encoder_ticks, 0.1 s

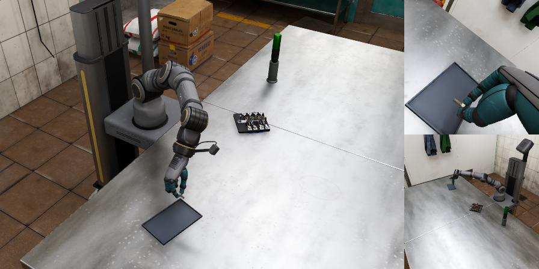R joints 18 49 -42 48 3 66 62, 489 -416 69, 12 0 -99, -21 -98 -3, 0, tips 13 29 104, 13 47 106, 6 37 60. Torso joints 310. Base. Camera 994 -1124 949, -41 68 -61, 85 53 1
2258,2607,1573,2595,2088,2801,2750,0,13,29,104,13,47,106,6,37,60,310,0,0,2048

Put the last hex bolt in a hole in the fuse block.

2256,2605,1573,2596,2087,2800,2751,0,13,31,104,13,45,105,6,37,60,310,0,26,2048
